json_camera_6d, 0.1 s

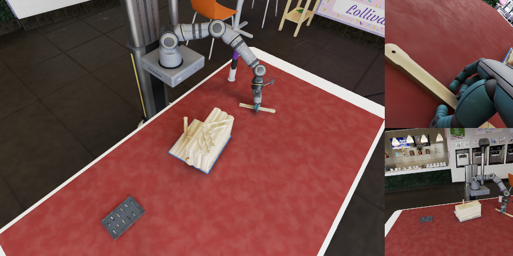R 371 -111 1297, 12 64 76, -24 76 -60, 16, tips 14 19 90, 14 59 91, 6 37 62. Base. Camera 946, 1 -61 -79
{"arm": {"position": [0.371, -0.111, 1.297], "rotation": [0.962, 0.112, -0.250, -0.245, 0.760, -0.601], "gripper": 0.016, "thumb": [0.014, 0.019, 0.090], "index": [0.014, 0.059, 0.091], "middle": [0.006, 0.037, 0.062]}, "base": [0.000, 0.000, 0.000]}

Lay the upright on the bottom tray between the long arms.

{"arm": {"position": [0.371, -0.110, 1.297], "rotation": [0.962, 0.116, -0.247, -0.245, 0.765, -0.596], "gripper": 0.016, "thumb": [0.014, 0.019, 0.090], "index": [0.014, 0.059, 0.091], "middle": [0.006, 0.036, 0.062]}, "base": [0.000, 0.000, 0.000]}
